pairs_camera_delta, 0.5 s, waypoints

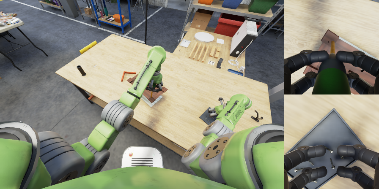R 572 163 799, 0 47 88, 100 1 -1, 15, tips 18 -15 131, 18 15 130, -18 15 130, -18 -15 130. L 70 -38 656, 2 55 84, -95 -25 19, 9, tips 19 13 129, 18 -12 130, -18 -9 130, -18 11 129. Base. Camera 780, 0 -54 -84

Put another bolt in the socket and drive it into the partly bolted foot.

R: position x=+0 y=+0 z=+0 index index_x=+0 index_y=+0 index_z=+0 middle middle_x=+0 middle_y=+0 middle_z=+0 ring ring_x=+0 ring_y=+0 ring_z=+0 | L: position x=-1 y=+2 z=+4 grip=-9 thumb thumb_x=+0 thumb_y=-13 thumb_z=-10 index index_x=+0 index_y=+24 index_z=-18 middle middle_x=+0 middle_y=+21 middle_z=-17 ring ring_x=+0 ring_y=-23 ring_z=-17 | base forward=+0 left=+0 turn_left=+0.0
